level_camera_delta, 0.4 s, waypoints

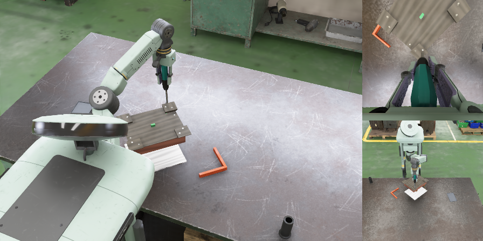R -83 1102 1419, 0 100 0, -90 0 44, 27. Base. Camera 1448, -1 69 73, 100 1 0

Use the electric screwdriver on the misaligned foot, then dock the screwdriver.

R496510492499500502473
